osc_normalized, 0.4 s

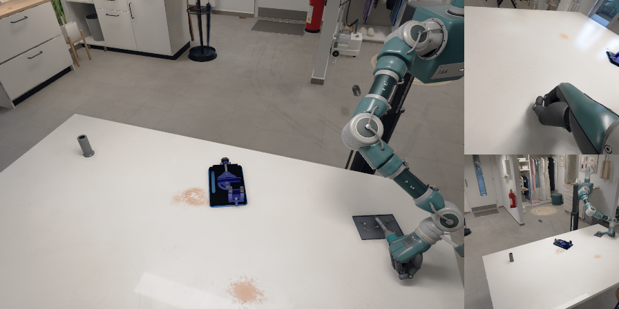R 556 -311 9, 27 9 -96, -15 -98 -14, 0, tips 35 65 102, 20 40 66, 5 37 69, -9 30 67, -21 28 66. Base. Camera 874 -910 886, -73 16 -66, 21 98 0

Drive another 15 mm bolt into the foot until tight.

[0.000, 0.000, 0.000, 0.000, 0.000, 0.000, 1.00, 0.000, 0.000, 0.000, 0.000, 0.000, 0.000, 0.000, 0.000, 0.000, 0.000, 0.000, 0.000, 0.000, 0.000, 0.006, 0.000, 0.000, 0.000]
